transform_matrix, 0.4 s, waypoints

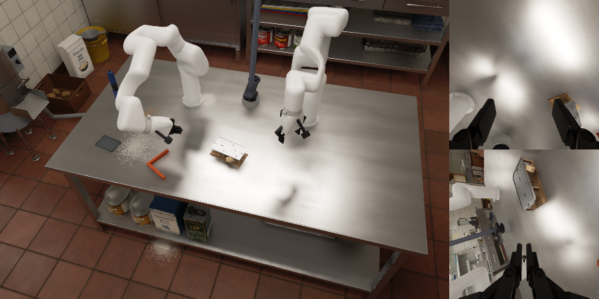R 470 -244 946, -55 61 -57, 41 -39 -82, 6. L 400 271 971, 0 0 -100, 77 -64 0, 84. Camera 1519 353 2156, -62 -22 -76, -28 96 -4
right matrix: 0.726 0.415 -0.548 0.470 0.686 -0.393 0.612 -0.244 0.039 -0.821 -0.570 0.946; gripper: 0.006
left matrix: 0.644 0.765 0.002 0.400 0.765 -0.644 0.002 0.271 0.003 0.000 -1.000 0.971; gripper: 0.084

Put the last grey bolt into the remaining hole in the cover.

right matrix: 0.487 0.662 -0.570 0.447 0.712 0.078 0.698 -0.172 0.506 -0.746 -0.433 0.935; gripper: 0.000
